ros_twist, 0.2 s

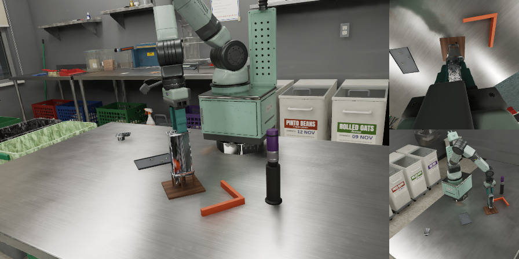R 396 -26 204, 1 3 -100, 58 81 3, 32. Camera 1164 505 480, -81 -50 -29, -50 86 -9

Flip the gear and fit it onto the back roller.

twist: {linear: {x: 0.000, y: 0.000, z: 0.031}, angular: {x: 0.01, y: 0.02, z: 0.00}}
gripper: {position: 0.042}
